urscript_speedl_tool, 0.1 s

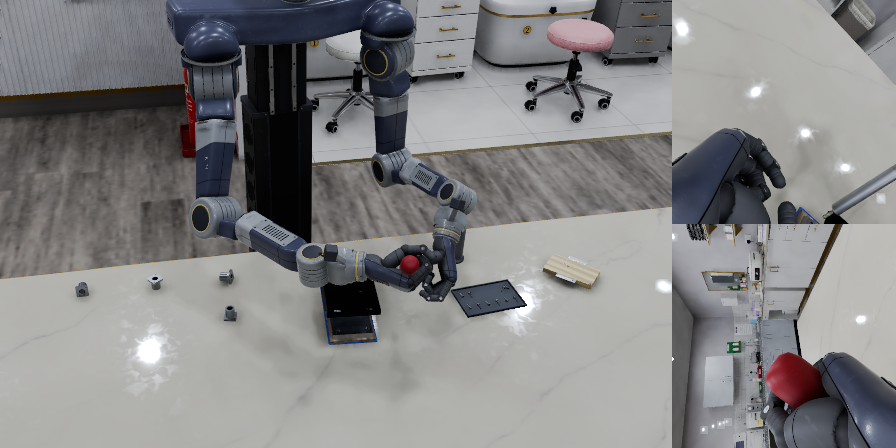R 206 867 1175, 81 -46 36, 56 45 -69, 0, tips 35 62 104, 20 35 71, 6 36 68, -9 32 63, -22 31 60. L 190 1047 1269, -81 40 -44, -59 -51 63, 6, tips 18 -32 106, 18 -62 108, 7 -44 74, -10 -40 66, -21 -39 60. Base. Camera 1149, 1 57 82, 100 -2 0

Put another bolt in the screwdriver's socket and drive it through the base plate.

speedl(in_tool([-0.034, -0.208, -0.024, 0.27, -0.54, -0.35]), a=5) # right
rq_move(255) # right
set_thumb([0.000, 0.000, 0.000]) # right
set_index([0.000, 0.000, 0.000]) # right
set_middle([0.000, 0.000, 0.000]) # right
set_ring([0.000, 0.000, 0.000]) # right
set_little([0.000, 0.000, 0.000]) # right
speedl(in_tool([-0.005, 0.046, -0.012, -0.11, -0.47, 0.90]), a=5) # left
rq_move(239) # left
set_thumb([0.000, 0.000, 0.000]) # left
set_index([0.000, 0.000, 0.000]) # left
set_middle([0.000, 0.000, 0.000]) # left
set_ring([0.000, 0.000, 0.000]) # left
set_little([0.000, 0.000, 0.000]) # left
set_base([0.000, 0.000, 0.00])
